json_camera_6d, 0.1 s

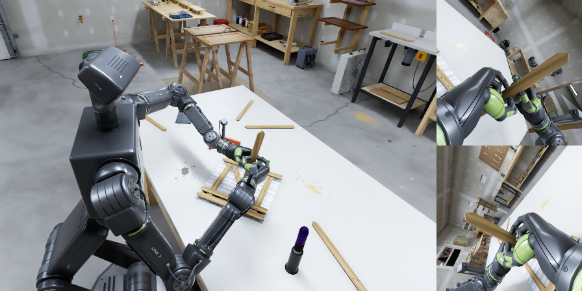R 128 41 1078, -23 -62 75, 94 6 33, 11, tips 17 29 106, 18 66 108, 7 45 63, -10 43 56, -22 42 51. L 126 77 1080, 25 56 -79, -94 -5 -33, 11, tips 17 -29 106, 18 -65 107, 6 -45 62, -10 -43 56, -22 -42 51. Base. Camera 942, 4 -81 -59
{"right": {"position": [0.128, 0.041, 1.078], "rotation": [0.252, -0.783, -0.568, 0.941, 0.062, 0.333], "gripper": 0.011, "thumb": [0.017, 0.029, 0.106], "index": [0.018, 0.066, 0.108], "middle": [0.007, 0.045, 0.063], "ring": [-0.010, 0.043, 0.056], "little": [-0.022, 0.042, 0.051]}, "left": {"position": [0.126, 0.077, 1.080], "rotation": [0.227, -0.827, -0.514, -0.941, -0.050, -0.334], "gripper": 0.011, "thumb": [0.017, -0.029, 0.106], "index": [0.018, -0.065, 0.107], "middle": [0.006, -0.045, 0.062], "ring": [-0.010, -0.043, 0.056], "little": [-0.022, -0.042, 0.051]}, "base": [0.000, 0.000, 0.000]}

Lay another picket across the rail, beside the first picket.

{"right": {"position": [0.127, 0.041, 1.078], "rotation": [0.253, -0.783, -0.568, 0.941, 0.063, 0.333], "gripper": 0.014, "thumb": [0.017, 0.026, 0.107], "index": [0.018, 0.069, 0.108], "middle": [0.007, 0.045, 0.063], "ring": [-0.010, 0.042, 0.056], "little": [-0.021, 0.042, 0.051]}, "left": {"position": [0.126, 0.077, 1.080], "rotation": [0.227, -0.827, -0.514, -0.941, -0.050, -0.334], "gripper": 0.000, "thumb": [0.018, -0.037, 0.103], "index": [0.019, -0.057, 0.104], "middle": [0.006, -0.045, 0.063], "ring": [-0.010, -0.043, 0.056], "little": [-0.021, -0.042, 0.051]}, "base": [0.000, 0.000, 0.000]}
